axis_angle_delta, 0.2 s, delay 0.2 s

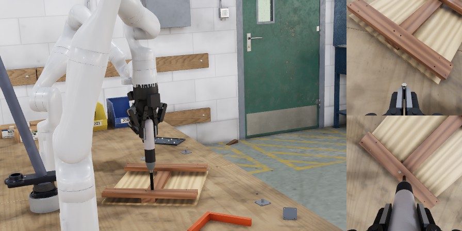R 316 -112 231, 0 1 -100, 97 26 0, 32. L 411 271 107, -5 -64 -77, -98 -12 17, 2. Camera -75 -1509 584, 31 93 -21, 94 -33 -5

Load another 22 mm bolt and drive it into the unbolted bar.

right position: -0.1 -0.1 -0.4; rotation: 0.08 -0.28 -0.96 0.1; gripper: 2.2
left position: 0.0 0.0 0.0; gripper: 0.0
